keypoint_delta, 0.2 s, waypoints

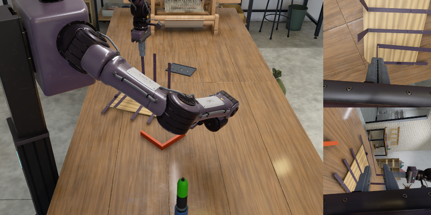R 29 733 1065, -76 17 62, -13 -99 11, 25. L -88 685 1435, 2 100 -2, -39 -1 -92, 1. Base. Camera 1655, 0 57 82, 100 0 0

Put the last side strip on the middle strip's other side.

R500500500500500500500500500 L486511531498499508493499501 B500500500
